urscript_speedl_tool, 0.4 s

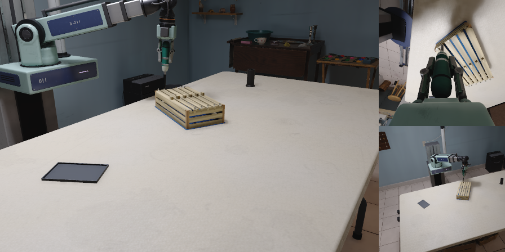R -100 249 1475, -7 100 -3, 98 7 -16, 30. Base. Camera 449, 0 35 94, 100 1 0

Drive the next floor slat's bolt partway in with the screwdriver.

speedl(in_tool([-0.017, -0.011, 0.001, -0.12, 0.13, 0.00]), a=5)
rq_move(254)
set_base([0.000, 0.000, 0.000])
